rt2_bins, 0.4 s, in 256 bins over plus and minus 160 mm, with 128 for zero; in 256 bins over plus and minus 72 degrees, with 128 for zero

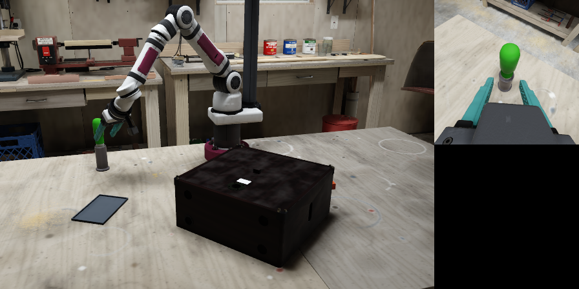R 38 -437 137, -61 -35 -71, -50 86 1, 48. Camera 1333 -389 553, -91 24 -34, 26 97 0

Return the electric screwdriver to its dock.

1 128 128 128 128 128 128 101
